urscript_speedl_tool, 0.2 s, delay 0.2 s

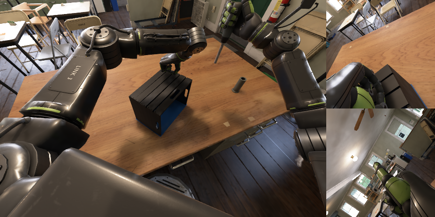R 179 123 490, -98 -20 7, 9 -10 99, 0, tips 67 94 80, 22 38 69, 5 34 58, -11 32 57, -28 42 70. L 35 393 506, 0 100 0, 80 0 -60, 0, tips 18 -39 106, 20 -51 108, 7 -44 67, -10 -41 60, -21 -40 54. Base. Camera 603, 0 81 59, 100 0 0

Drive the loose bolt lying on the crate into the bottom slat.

speedl(in_tool([0.000, 0.000, 0.000, 0.00, 0.00, 0.00]), a=5) # right
rq_move(255) # right
set_thumb([0.000, 0.000, 0.000]) # right
set_index([0.000, 0.000, 0.000]) # right
set_middle([0.000, 0.000, 0.000]) # right
set_ring([0.000, 0.000, 0.000]) # right
set_little([0.000, 0.000, 0.000]) # right
speedl(in_tool([0.002, 0.001, 0.016, 0.00, 0.00, 0.00]), a=5) # left
rq_move(255) # left
set_thumb([0.000, 0.000, 0.000]) # left
set_index([0.000, 0.000, 0.000]) # left
set_middle([0.000, 0.000, 0.000]) # left
set_ring([0.000, 0.000, 0.000]) # left
set_little([0.000, 0.000, 0.000]) # left
set_base([0.000, 0.000, 0.00])
